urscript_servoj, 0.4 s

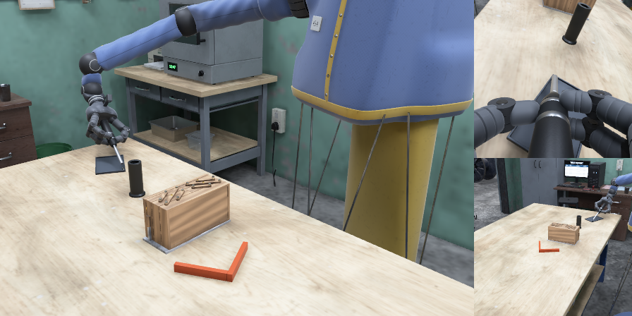R joints 65 64 -84 77 -63 52 82, 714 -432 70, -9 86 -50, 94 24 25, 16, tips 0 -24 159, 15 15 159, -15 14 160. Torso joints 709. Base. Camera 939 1100 593, -39 -85 -37, -91 41 0
servoj([1.1366, 1.1222, -1.4664, 1.3505, -1.1049, 0.9159, 1.4359])
rq_move(229)
set_thumb([0.000, -0.024, 0.159])
set_index([0.015, 0.015, 0.159])
set_middle([-0.015, 0.014, 0.160])
set_torso([0.709])
set_base([0.000, 0.000, 0.0000])

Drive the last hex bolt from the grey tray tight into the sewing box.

servoj([1.1254, 1.0945, -1.4366, 1.3087, -1.1984, 0.9211, 1.6511])
rq_move(254)
set_thumb([0.000, -0.011, 0.152])
set_index([0.015, 0.008, 0.156])
set_middle([-0.015, 0.003, 0.154])
set_base([0.000, 0.000, 0.0001])
